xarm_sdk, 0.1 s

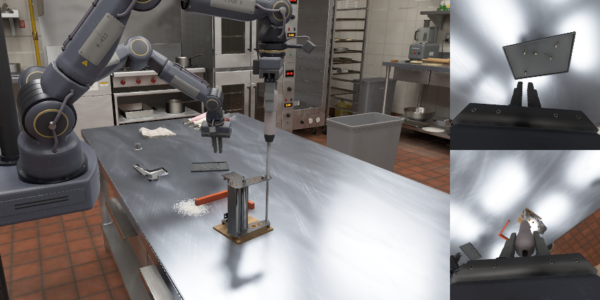R 571 -323 342, -1 0 -100, -63 -78 0, 35. L 675 206 67, 19 26 -95, -80 61 0, 10. Base. Camera 33 -1149 529, 43 86 -30, 89 -45 0
right.set_servo_cartesian([570.8, -322.8, 342.1, 180.0, 0.4, -39.0])
right.set_gripper_position(269)
left.set_servo_cartesian([675.2, 206.0, 67.1, 180.0, 18.7, -127.4])
left.set_gripper_position(74)
base.move(0.0, 0.0, 0.0)

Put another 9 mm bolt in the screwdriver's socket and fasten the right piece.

right.set_servo_cartesian([571.7, -322.8, 350.9, 180.1, 0.2, -38.9])
right.set_gripper_position(0)
left.set_servo_cartesian([683.5, 215.3, 37.8, 180.0, 19.3, -127.4])
left.set_gripper_position(75)
base.move(0.0, 0.3, 0.0)
